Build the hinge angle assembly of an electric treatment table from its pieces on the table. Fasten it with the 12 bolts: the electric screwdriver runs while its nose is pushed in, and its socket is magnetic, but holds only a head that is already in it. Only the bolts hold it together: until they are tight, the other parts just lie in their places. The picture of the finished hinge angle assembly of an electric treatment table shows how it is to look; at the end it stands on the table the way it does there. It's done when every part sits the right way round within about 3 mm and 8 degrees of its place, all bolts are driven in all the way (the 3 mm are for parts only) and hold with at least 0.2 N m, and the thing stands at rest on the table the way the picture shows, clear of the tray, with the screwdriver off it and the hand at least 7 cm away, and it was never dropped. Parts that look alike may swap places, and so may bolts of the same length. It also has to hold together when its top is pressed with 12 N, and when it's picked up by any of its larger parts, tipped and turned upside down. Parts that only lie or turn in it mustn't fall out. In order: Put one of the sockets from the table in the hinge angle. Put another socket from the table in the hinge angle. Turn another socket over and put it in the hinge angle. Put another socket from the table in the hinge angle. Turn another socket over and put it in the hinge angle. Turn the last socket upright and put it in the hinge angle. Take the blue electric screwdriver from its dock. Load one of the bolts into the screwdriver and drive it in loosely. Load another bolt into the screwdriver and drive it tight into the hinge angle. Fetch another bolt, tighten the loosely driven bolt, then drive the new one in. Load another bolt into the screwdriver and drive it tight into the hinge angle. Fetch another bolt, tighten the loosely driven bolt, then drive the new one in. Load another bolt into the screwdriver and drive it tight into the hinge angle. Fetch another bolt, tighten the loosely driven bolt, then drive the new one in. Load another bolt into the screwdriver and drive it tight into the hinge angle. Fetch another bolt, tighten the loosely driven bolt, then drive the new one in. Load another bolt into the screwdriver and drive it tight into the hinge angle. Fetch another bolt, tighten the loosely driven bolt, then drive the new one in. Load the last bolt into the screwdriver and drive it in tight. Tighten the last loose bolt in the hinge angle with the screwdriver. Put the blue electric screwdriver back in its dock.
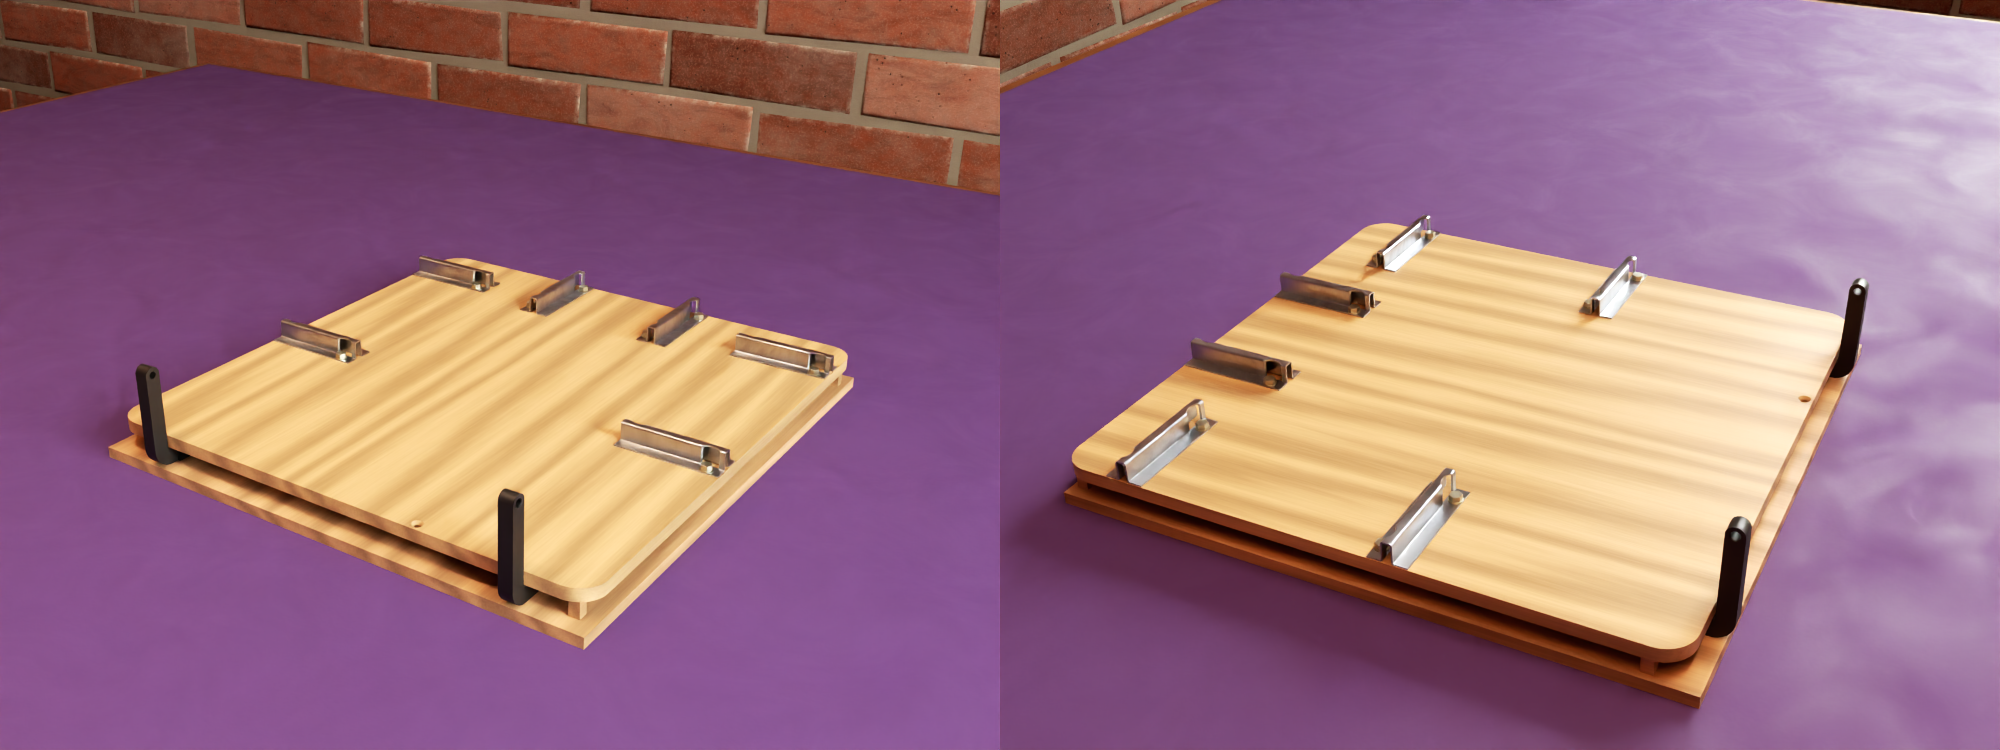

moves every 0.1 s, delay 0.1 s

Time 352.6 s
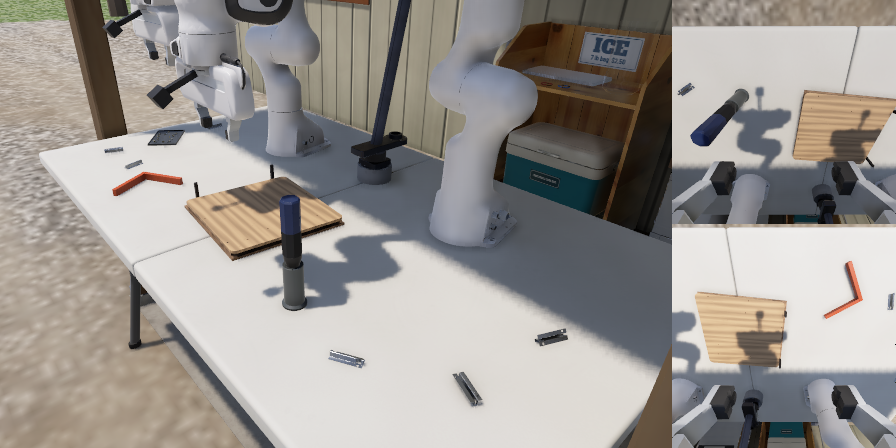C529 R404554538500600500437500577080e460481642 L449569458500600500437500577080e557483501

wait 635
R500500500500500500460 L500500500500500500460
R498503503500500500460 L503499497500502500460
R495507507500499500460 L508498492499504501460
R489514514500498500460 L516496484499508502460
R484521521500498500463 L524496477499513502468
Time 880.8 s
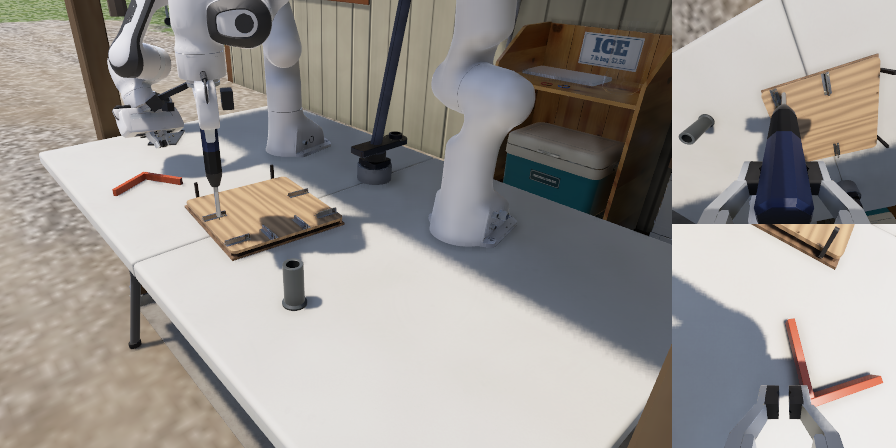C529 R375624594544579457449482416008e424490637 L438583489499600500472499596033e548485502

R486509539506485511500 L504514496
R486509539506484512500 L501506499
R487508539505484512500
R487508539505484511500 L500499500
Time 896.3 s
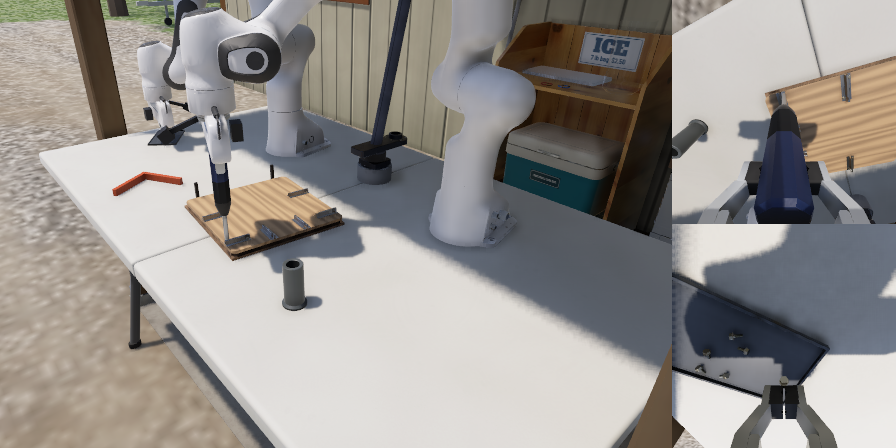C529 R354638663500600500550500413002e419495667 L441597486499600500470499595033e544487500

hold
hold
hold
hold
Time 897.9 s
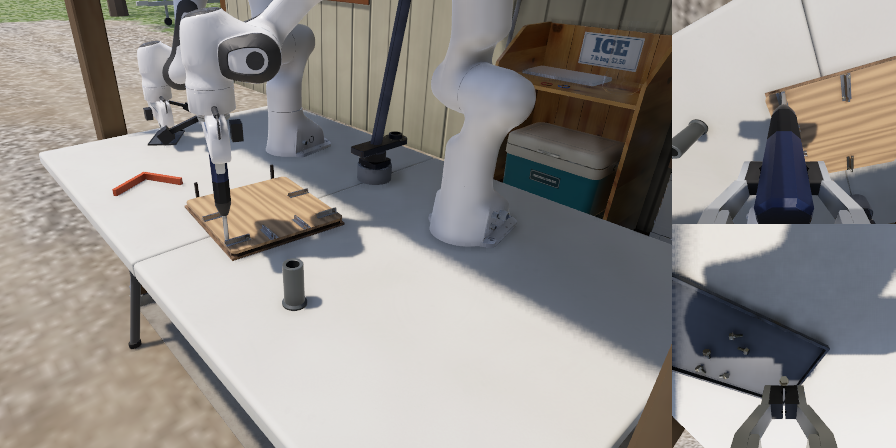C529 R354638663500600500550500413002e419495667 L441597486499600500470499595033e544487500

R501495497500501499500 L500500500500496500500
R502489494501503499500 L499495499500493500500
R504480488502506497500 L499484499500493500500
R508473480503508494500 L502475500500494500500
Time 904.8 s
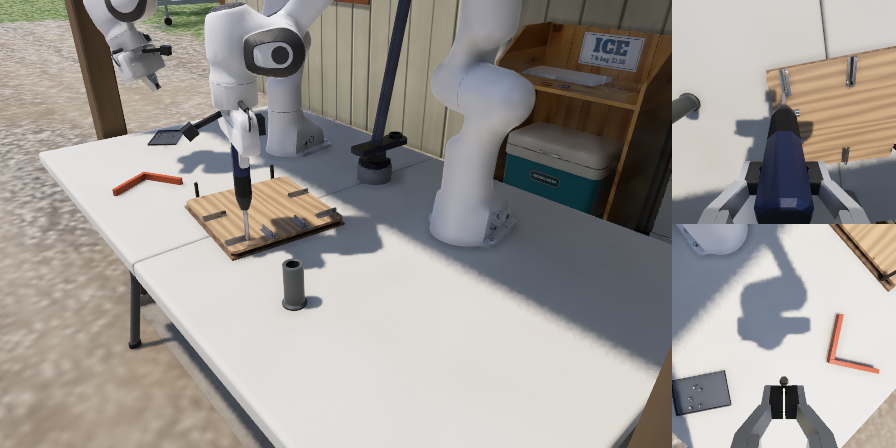C529 R370589616546588493487499401002e449482638 L452595489500600500460500592033e553484504

L501503501
L502504501
L501504501
L501504500
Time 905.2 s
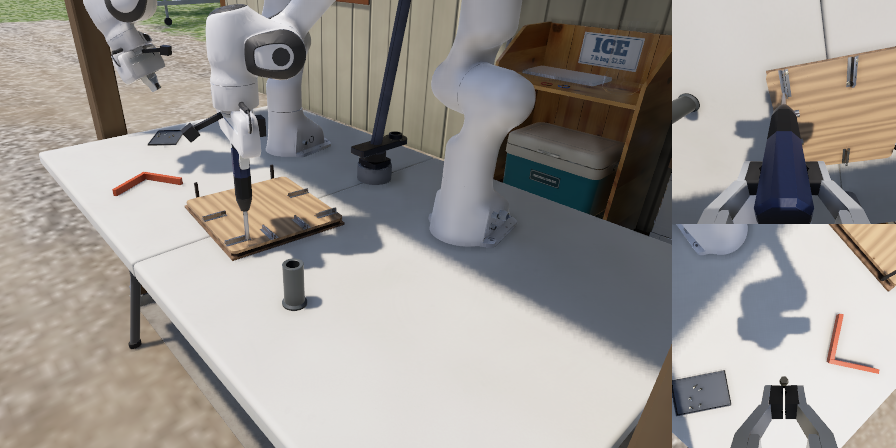C529 R370589616546588493487499401002e449482638 L452596489499600500460500592033e553484504

hold
L501504501
L501504501
L501504500
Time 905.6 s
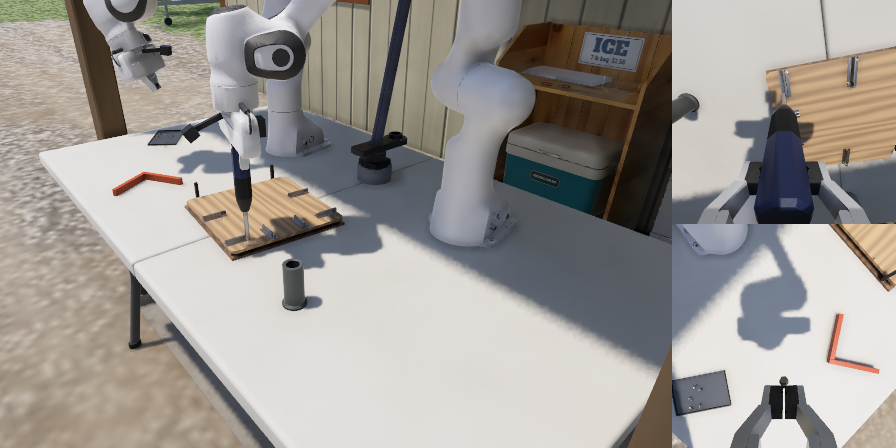C529 R370589616546588493487499401002e449482638 L452596489499600500460500592033e553484504

L501505500
hold
hold
hold
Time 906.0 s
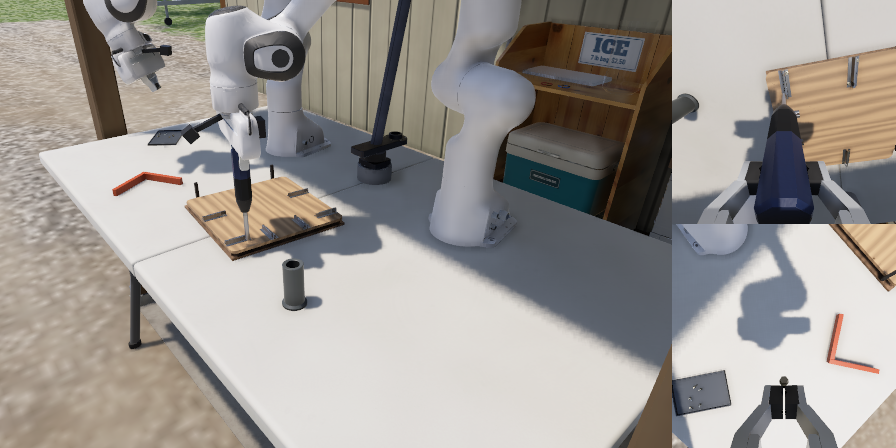C529 R370589616546588493487499401002e449482638 L452596489499600500460500592033e552484504

hold
hold
hold
hold
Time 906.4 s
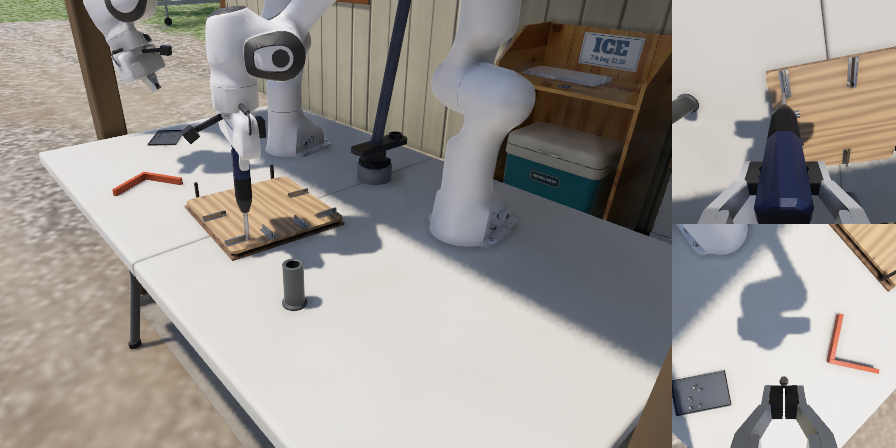C529 R370589616546588493487499401002e449482638 L452596489499600500460500592033e552484504

hold
L501504501
hold
hold
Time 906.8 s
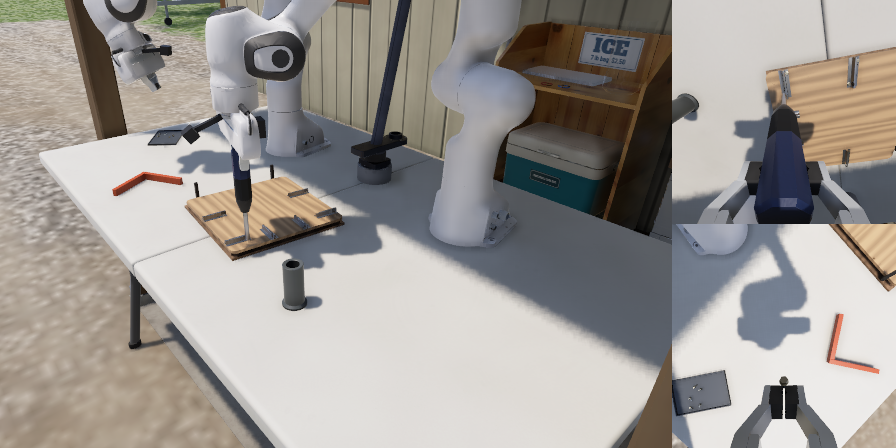C529 R370589616546588493487499401002e449482638 L452597489499600500460500592033e552484504

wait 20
R502497495499501499500 L501501500501497500500
R504494488498503498500e503500495 L500497500501493500500
R507488476496506496500 L500487500501492500500
R510484466493509493500 L499475500500494500500
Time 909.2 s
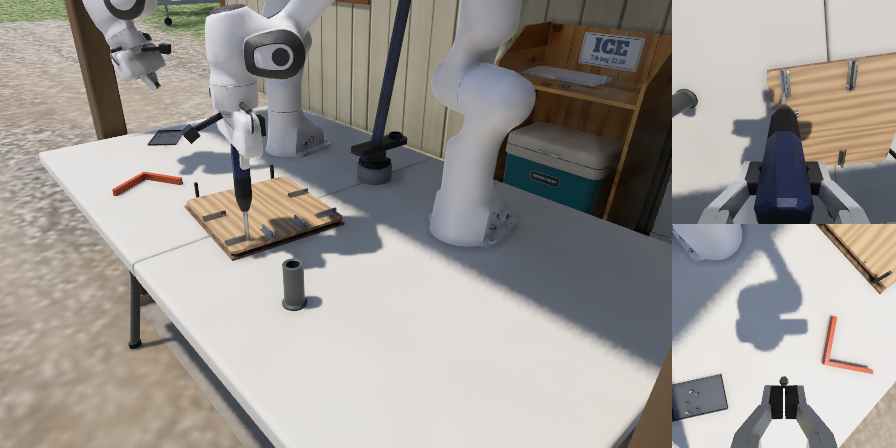C529 R372587612548587490484498401002e450482637 L452596489499600500454499589033e553484504

R512482458491511491500 L493464505
R514482454490512490500 L486463511500500500500
R516484452490513489500 L476467518500503500500
R515487452490514490500 L467469524500504500500
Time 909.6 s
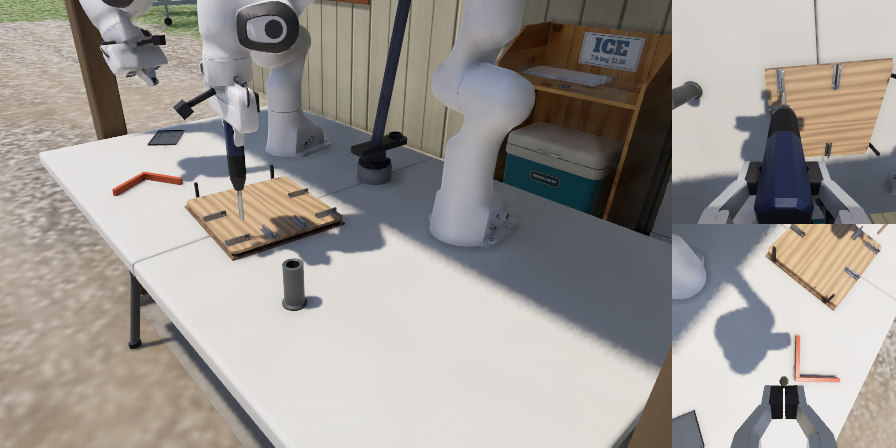C529 R377580595555579472468489406002e451482636 L448583492499600500452499588033e557483506

R514492453490515490500 L462473527500504500500
R514497454490515489500 L461473528500504500500
R514503456490515489500 L462474528501504500500
R514509458491514489500 L463474528501504501500
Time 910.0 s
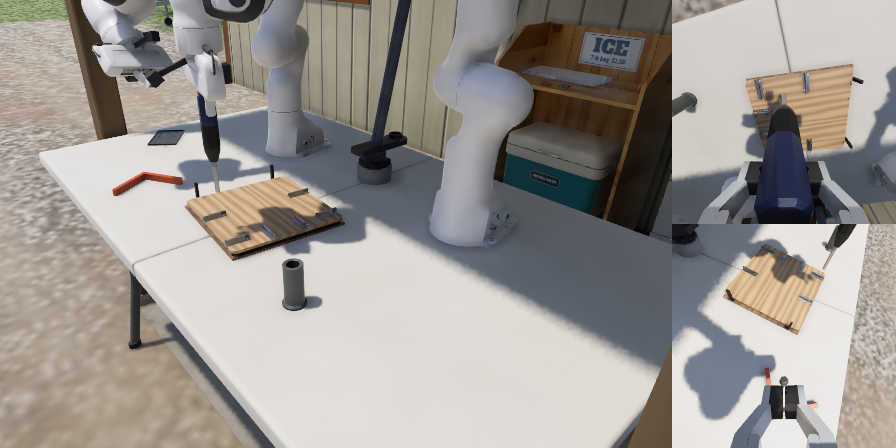C529 R382577575557566451447484417002e451482635 L433571503500600500457500590033e549485505

R513517459492515490500 L463474528500504501500
R513524461493515489500 L463474528500504501500
R513530462493516489500 L463474528501504500500
R512533463493516489500 L463473528501504500500
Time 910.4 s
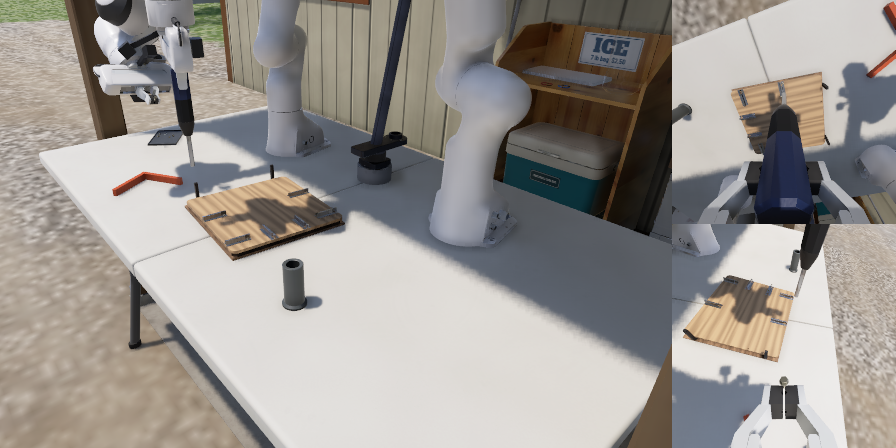C529 R387584559554551433429485431002e445483636 L418561515500600500462500593033e538490504

R512533464494516490500e460511506 L463474528500504501500
R511530465494516490500 L464475526500504501500
R511525466494516490500 L469479524500504501500
R511522468495515490500 L474484519
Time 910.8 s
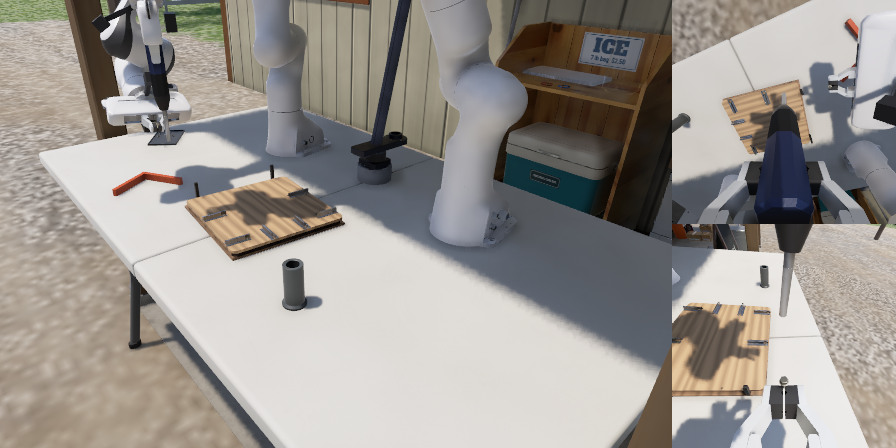C529 R392597544544536418414492450002e429488638 L403550526500600501468499595033e523499506

R510517473496514492500 L483493513500502501500
R508512478496512494500 L491502506
R506507484497509496500 L497504502
R504505490498506497500 L499501500
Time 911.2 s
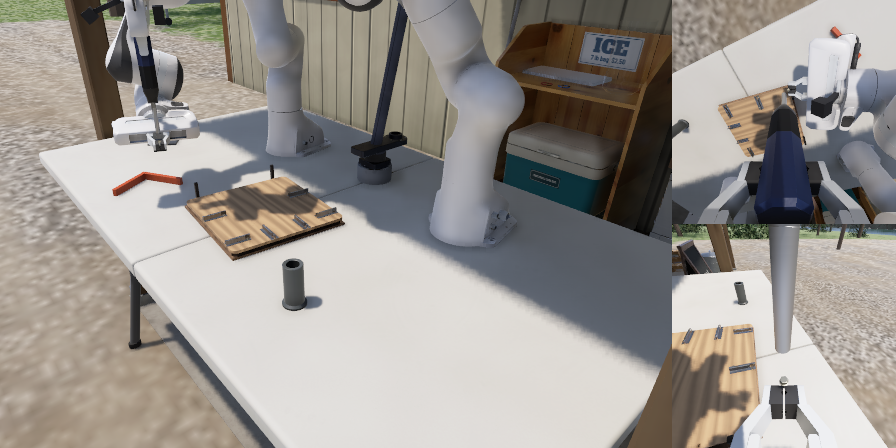C529 R395603533532526409406499467002e417494638 L397549531500600500470499595033e514507508

R502503495
R501501498
L500499500
hold
L500499500
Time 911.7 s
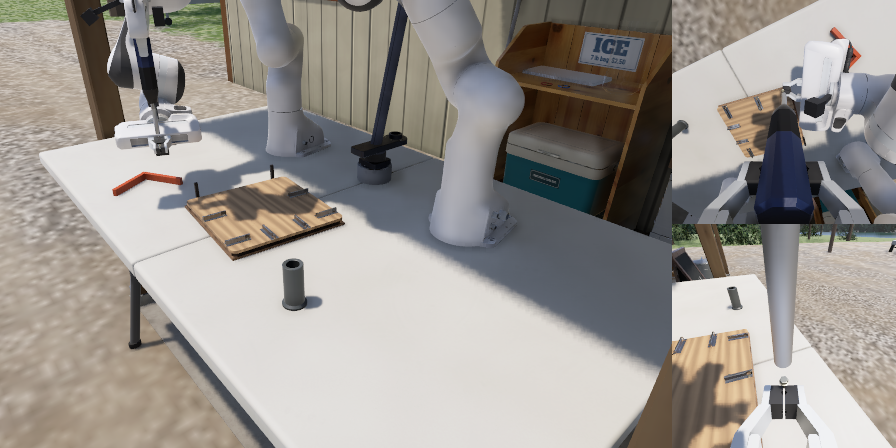C529 R396604531529525407405500470002e414496637 L397549531499600501470499595033e514507508

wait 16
L500499500500501500500
L500501500500503500500
L500503499500507500500
L501506498500511500500
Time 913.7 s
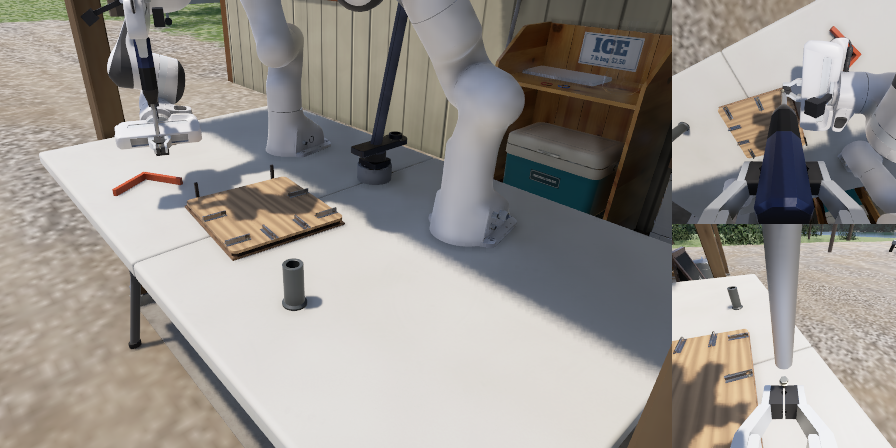C529 R396604531529525407405500470002e414496637 L397550531499600501473499596033e514507508

L501507498500513500500
L500507500500512500500
L500506500500510500500
L500506499500507500500
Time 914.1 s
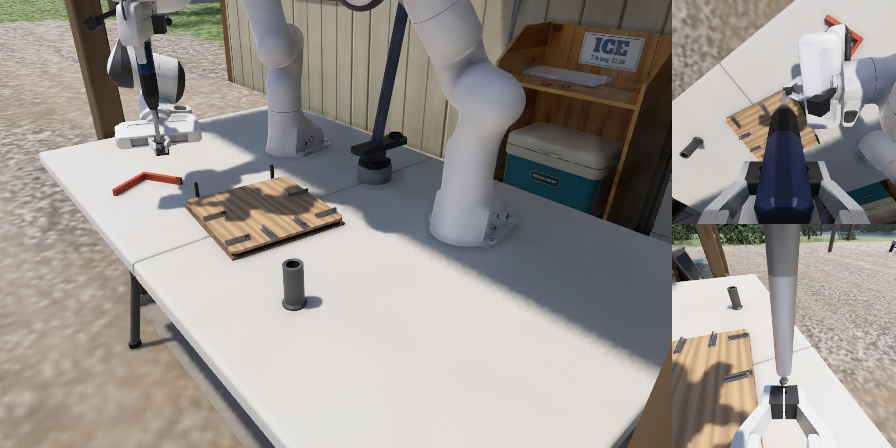C529 R396604531529525407405500470002e414496637 L397553531500600501490499600033e515507507

L500505499500504500500
L500503500
L500502500
L500501500
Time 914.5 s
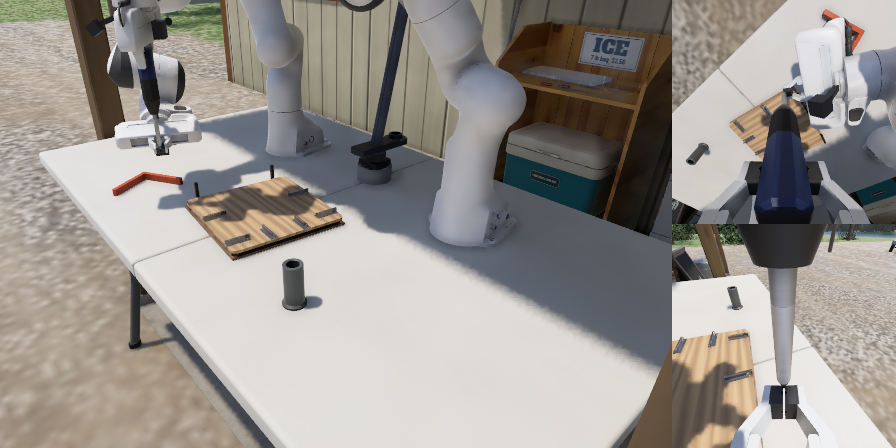C529 R396604531529525407405500470002e414496637 L397556530500600501496499600033e515507507

L500501500
L500501500
L500501500
hold
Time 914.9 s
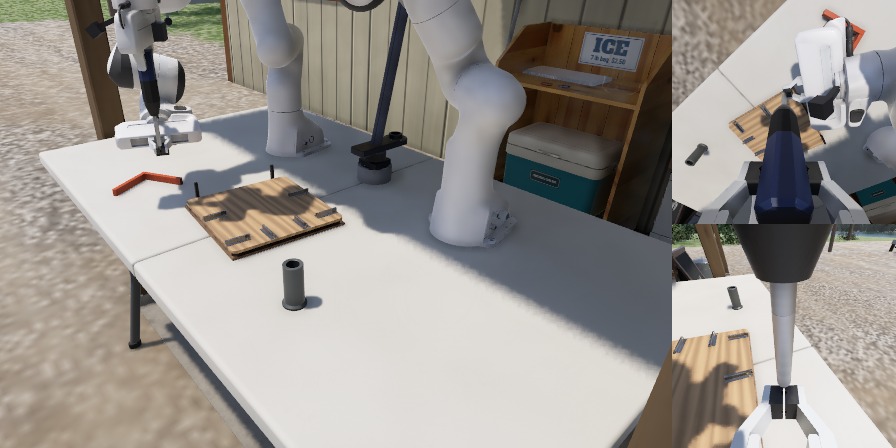C529 R396604531529525407405500470002e414496637 L397556531500600501496499600033e515507507

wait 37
R500500500500500500514
R500500500500500500510
hold
hold
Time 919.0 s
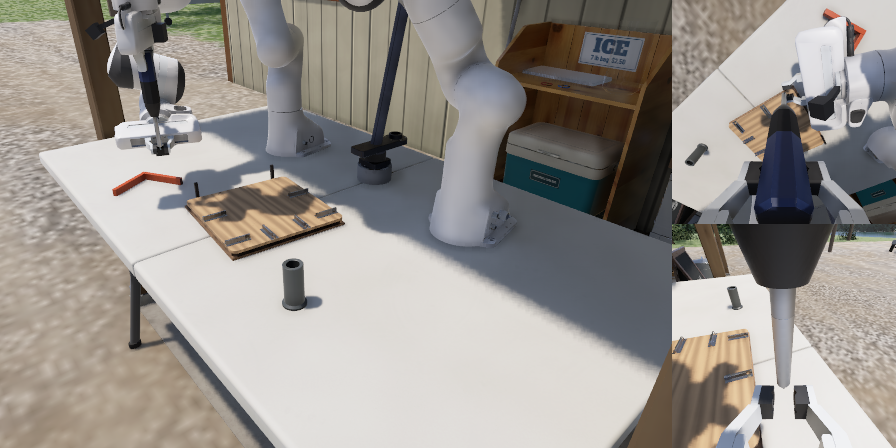C529 R396604531529525407405500470016e414496637 L397557530500600501496499600033e515507507

hold
hold
hold
hold
R499499501
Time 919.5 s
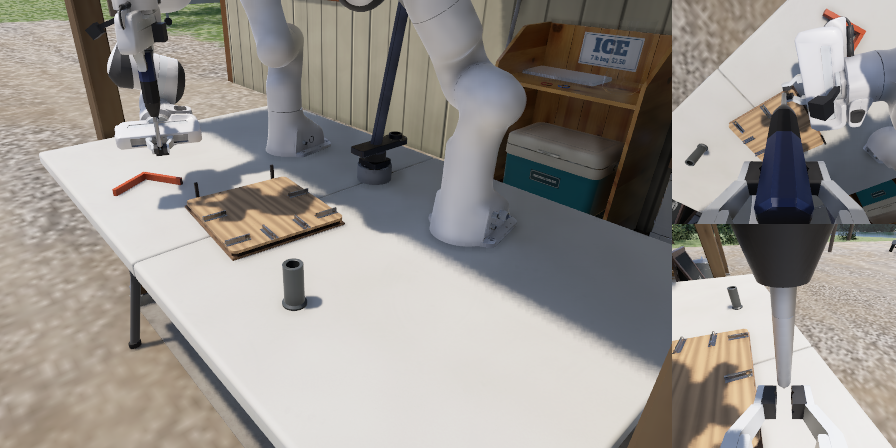C529 R396604531529525407405500470012e414496637 L397557530500600501496499600033e515507507

R498498507
R495498514500499500497 L501497500
R491499526503496501506 L502493499
R488502535506492502500 L506490497
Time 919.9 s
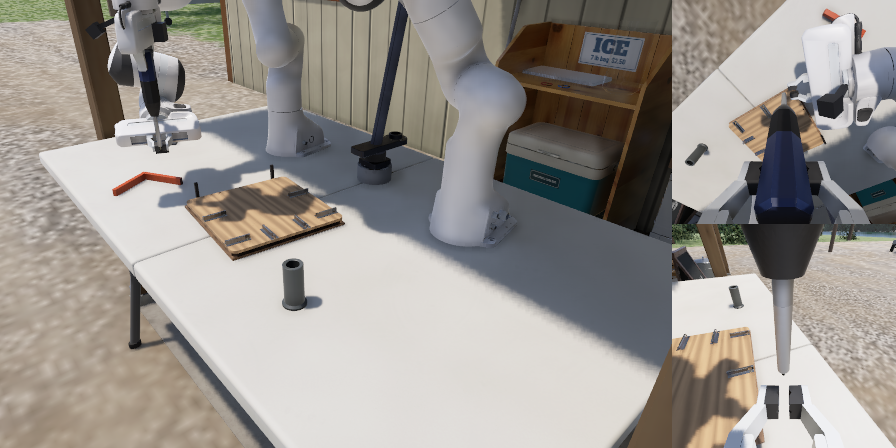C529 R395604535530525408405500469007e416494638 L397556530500600501496499600033e515507507

R487506542508489503500 L517497492500498500500
R486509544510487504500 L530509487500496500500
R486510545511485506500 L539518483500495500500
R485511545511485507500 L543519481500495500500
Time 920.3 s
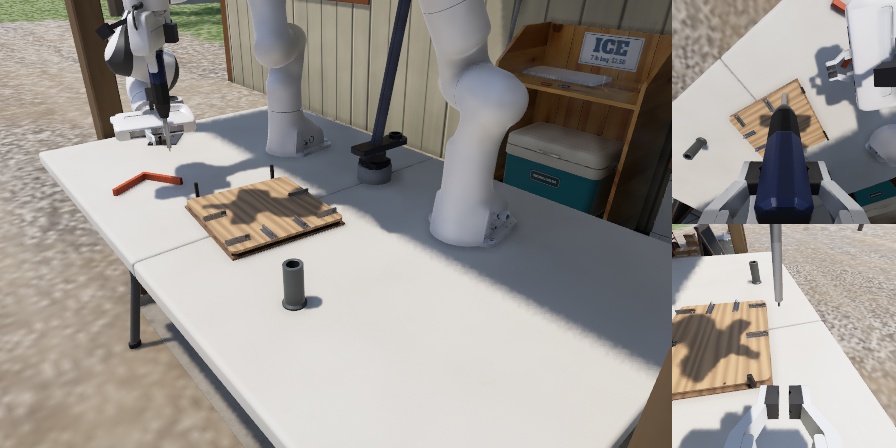C529 R390606552542538418411500455008e421491641 L405558526499600501492499600033e522500505

R485511546510485507500 L545518481500495499500
R485511546510485507500 L545518481500495499500
R485511546510485507500 L544518481500495499500
R484512546510485508500 L543518481499495500500
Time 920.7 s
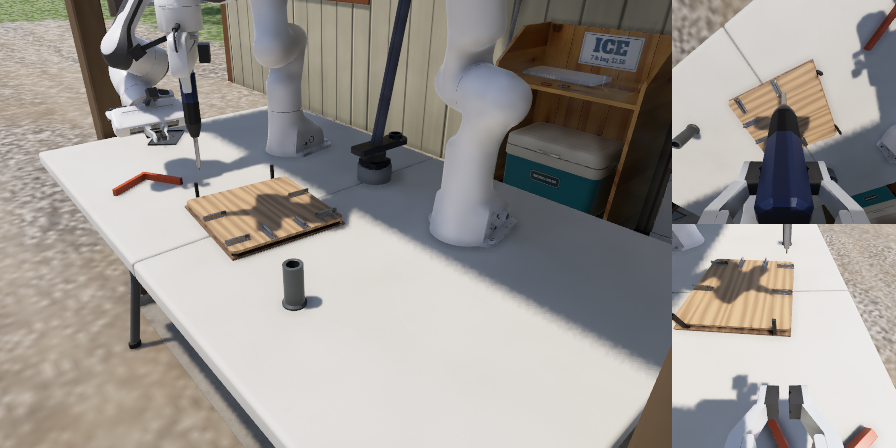C529 R384611571554553434423500437008e422491644 L424566519499600501485499599033e539489505

R483511546509485509500 L542518481499495499500
R484511546508485509500 L542518481500495499500
R484511546508485510500 L542519481500495499500
R484511546508485510500 L543519481500495500500
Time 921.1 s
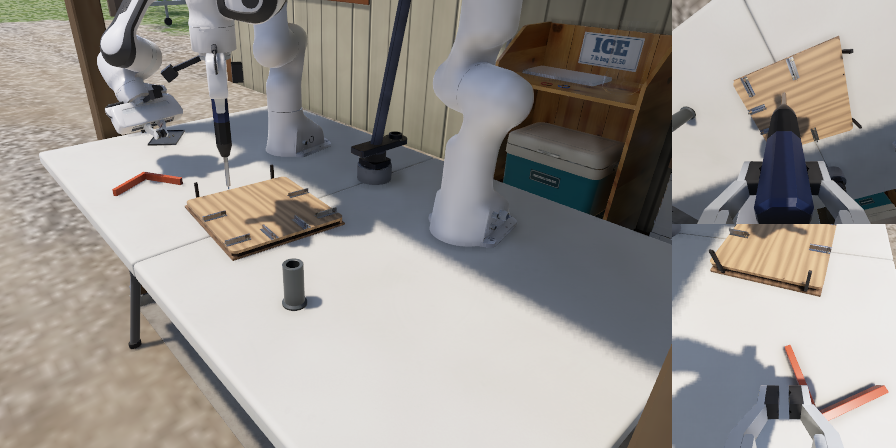C529 R377615591558567453438499422008e421491646 L441575510499600501477499597033e553484508

R484511546507485511500 L542519481499496499500
R484512545507485511500 L539518483499496499500
R484511545506485511500 L529519488500497499500
R484511545506485511500 L519519492500498500500
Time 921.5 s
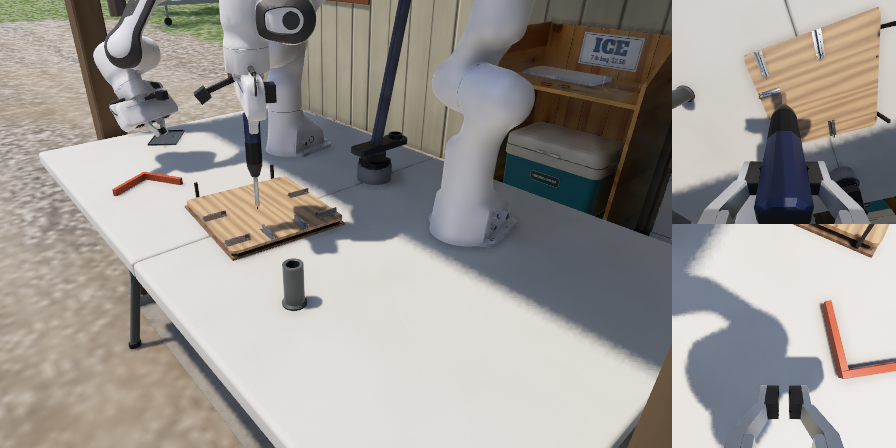C529 R371620610555579472455499410008e421491648 L458583503499600501472499596033e565481511

R483511545505485512500e501500509 L510516496
R483511544504485512500 L503510499
R483510546504486512500 L500505500
R484510546503486512500
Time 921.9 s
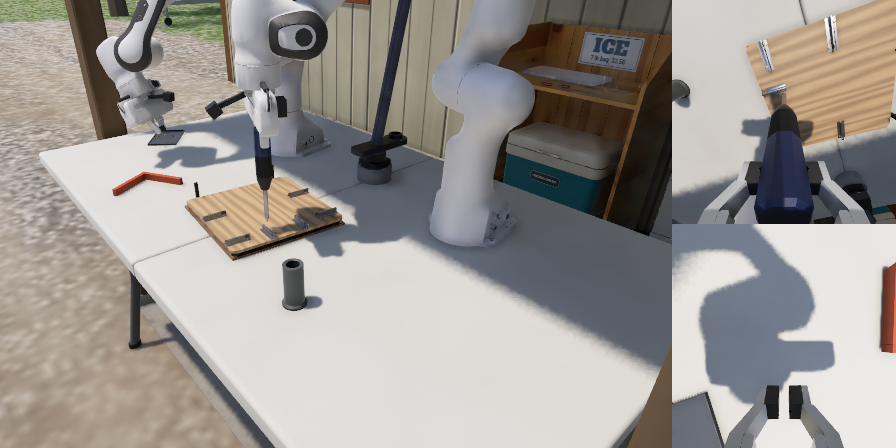C529 R364624628546588487475499403008e421491651 L461590501499600500470499596033e566481512

R483510546502485513500
R483511545502485513500
R483511544501485513500
R483510545500486512500
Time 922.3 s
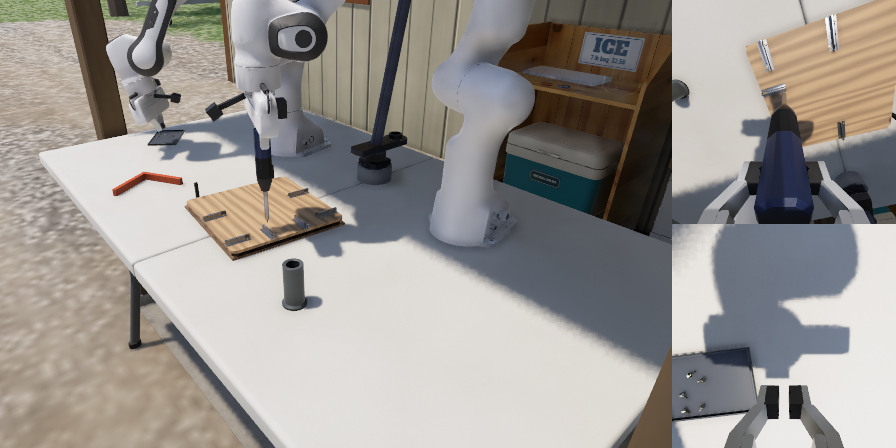C529 R358629647531595498496499400008e421491655 L461590501499600501470499596033e566481511

R483510545500486513500
R483509545499486513500
R484510544498486512500
R484510542498487512500
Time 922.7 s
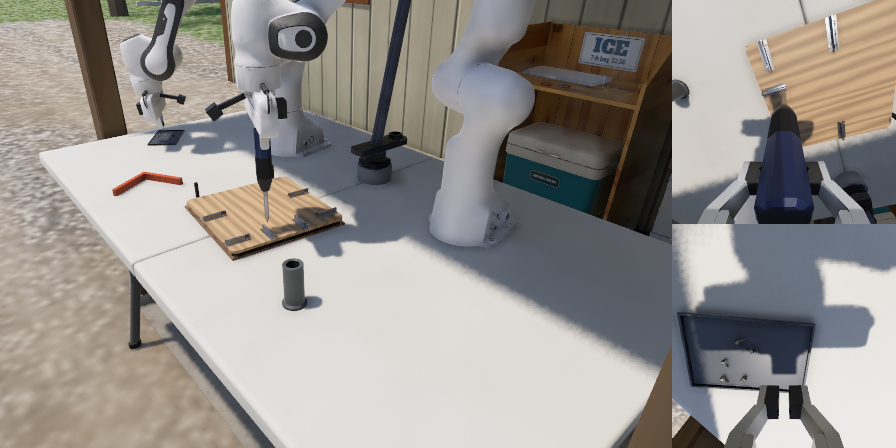C529 R351633666514599501517499401008e420493661 L461590501499600501470499596033e566481511

R487509535498489510500
R490509527499491508500e496509522
R493510515499495505500
R497510506
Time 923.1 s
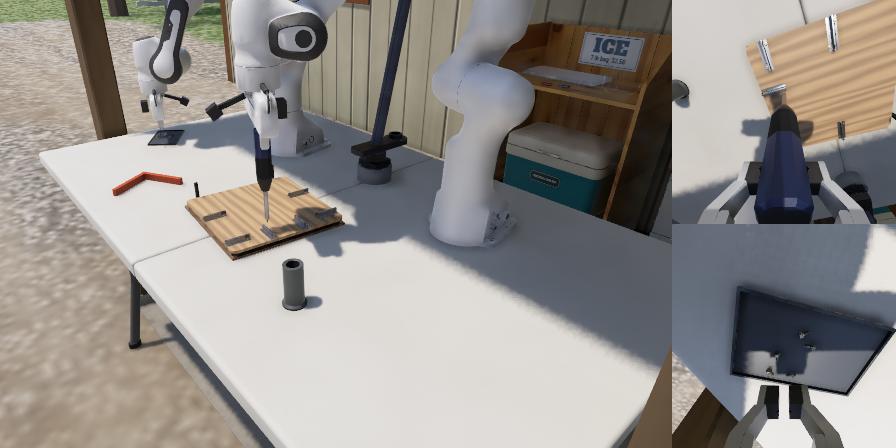C529 R347636680502600500532500405008e418497670 L461590501499600500470499596033e566481511

R499506501500499501500
hold
hold
hold
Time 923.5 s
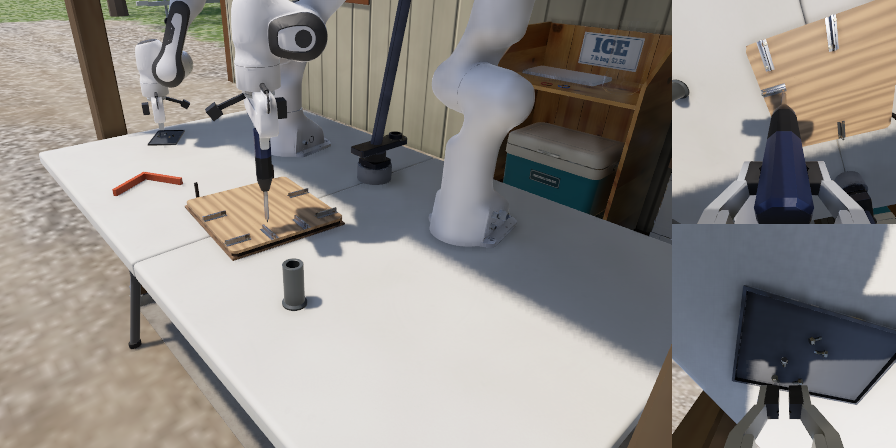C529 R346639680501600500533500406008e416499673 L461590501499600500471499596033e566481511

hold
hold
hold
hold
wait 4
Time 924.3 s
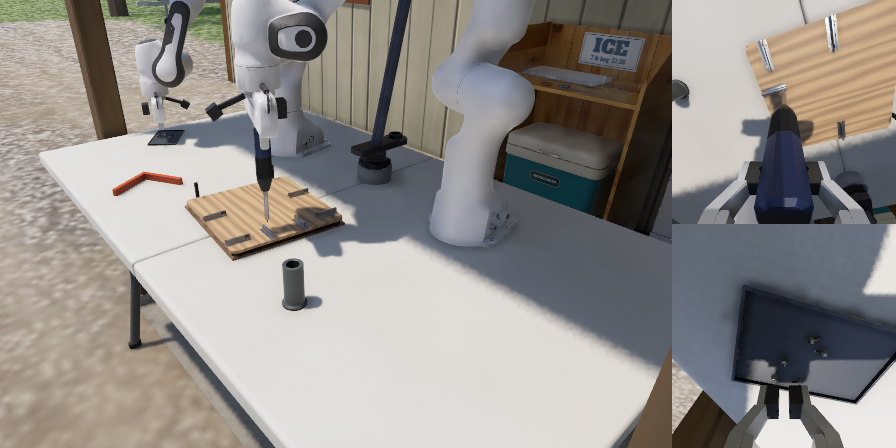C529 R346639680500600500533500406008e416499673 L461590501499600500471499596033e566481511

hold
hold
hold
hold
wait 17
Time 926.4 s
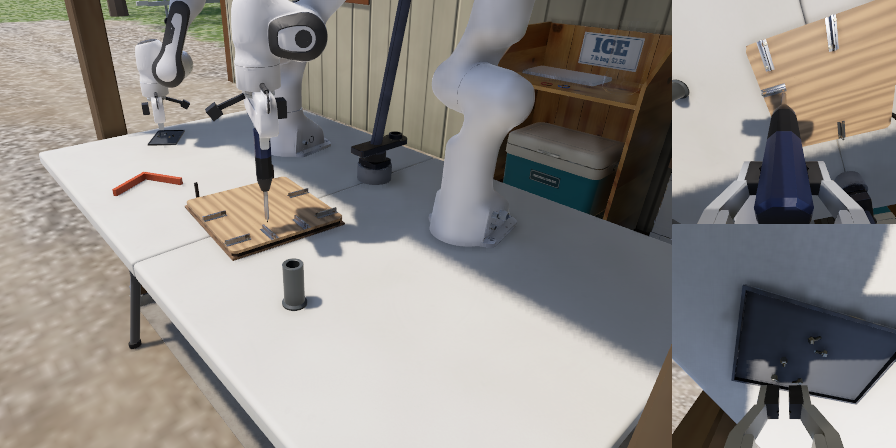C529 R346639680501600500533500406008e416499673 L461590501499600500471499596033e566481511

hold
hold
hold
hold
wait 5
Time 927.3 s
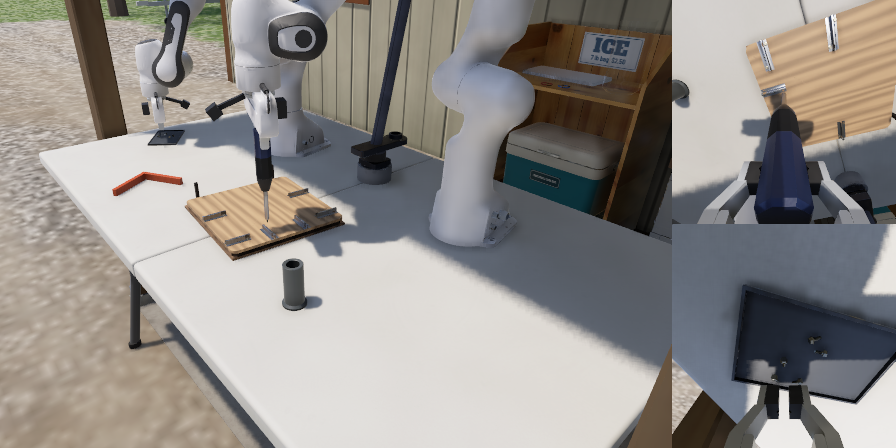C529 R346639680501600500533500406008e416499673 L461590501499600500471499596033e566481511

hold
hold
hold
hold
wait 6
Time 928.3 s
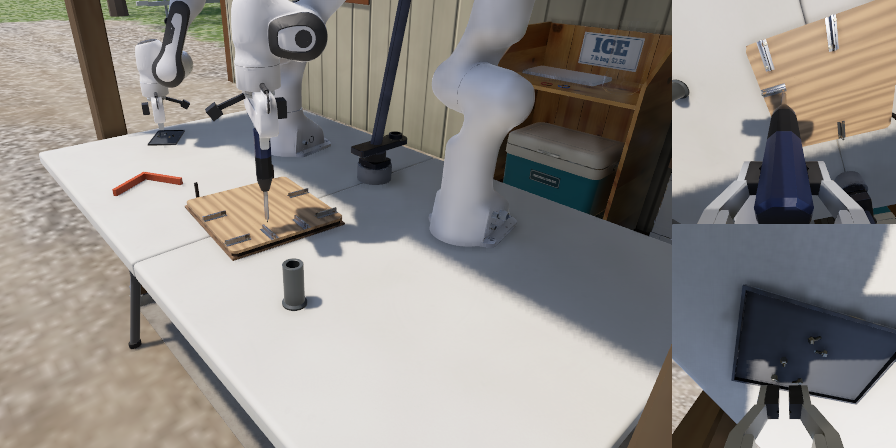C529 R346639680501600500533500406008e416499673 L461590501499600500470499596033e566481511

hold
hold
hold
hold
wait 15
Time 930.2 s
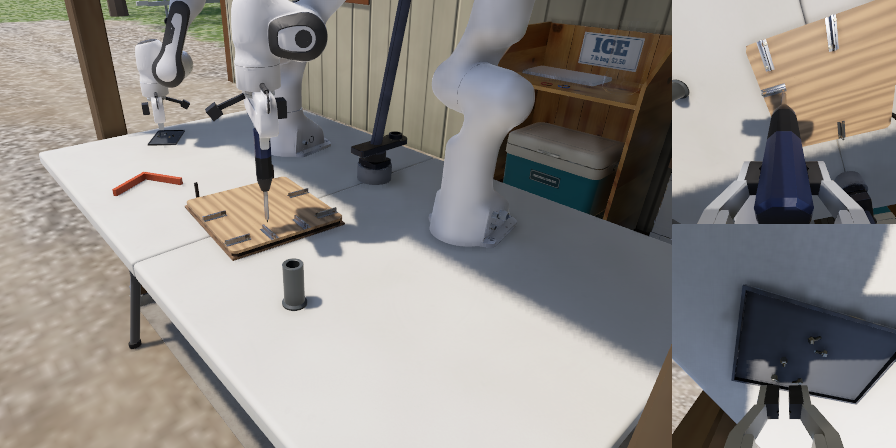C529 R346639680501600500533500406008e416499673 L461590501499600500471499596033e566481511

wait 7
R502503501e501502507 L500501500
R505508502500499500500 L500505499
R508512503e498506512 L500508498
R507512502500499500500 L500507499
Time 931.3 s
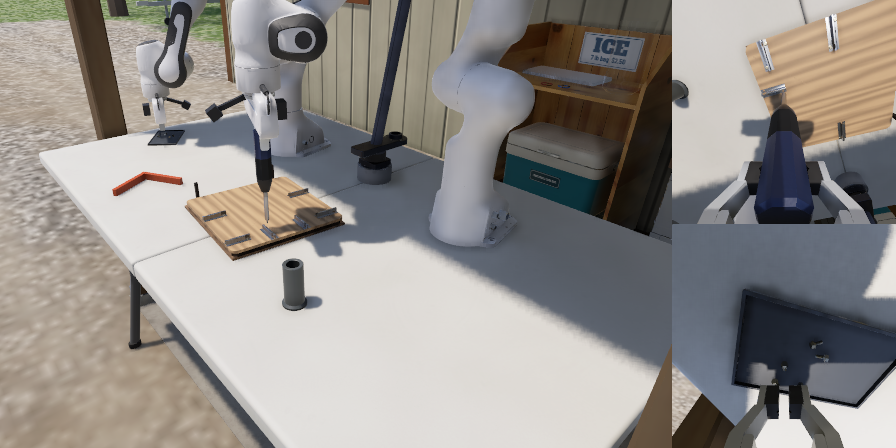C529 R347640681501600500533500406008e416500675 L461591501499600500470499596033e565481511

R505511503500499500500 L500505500
R501508500 L500504500
R500505500500500500503 L500503500
R500502499500500500503 L500502500
